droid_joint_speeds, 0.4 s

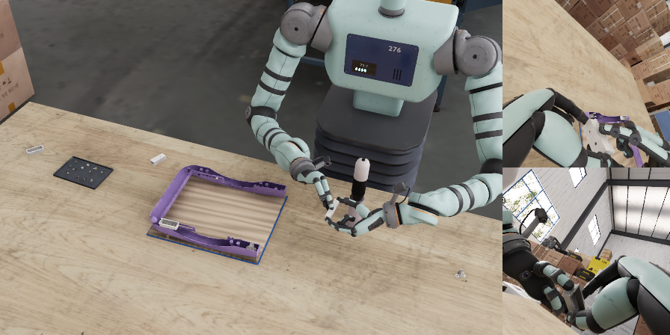R joints 19 20 -29 110 25 -16 20, 503 -4 169, 55 65 -52, 53 20 82, 9, tips 13 23 105, 13 54 106, 5 37 62. L joints 35 31 -29 93 104 -51 76, 510 11 164, -25 -97 -1, -84 21 50, 28, tips 13 -10 105, 13 -65 105, 5 -37 55. Torso joints 239. Base. Camera 1505 195 1132, -71 -28 -64, -38 93 1

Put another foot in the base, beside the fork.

[0.00, 0.00, 0.00, 0.00, 0.00, 0.00, 0.00, 1.00, 0.002, 0.007, -0.004, 0.002, -0.005, -0.006, 0.001, 0.000, -0.008, 0.00, 0.00, 0.00, 0.00, 0.00, 0.00, 0.00, 0.84, 0.000, 0.000, 0.000, 0.000, 0.000, 0.000, 0.000, 0.000, 0.000, 0.000, 0.000, 0.000, 0.000]
